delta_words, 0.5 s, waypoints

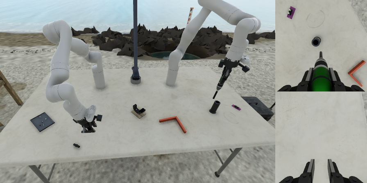R -244 647 476, 20 96 17, -5 19 -98, 26. L 541 452 701, 1 100 -1, -50 -1 -87, 30. Camera 741, 1 62 78, 100 -2 0

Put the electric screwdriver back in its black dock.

R left 92 down 15 near 49 tipnear 7 cw 16 tipleft 11 L right 44 down 54 ccw 5 close 10
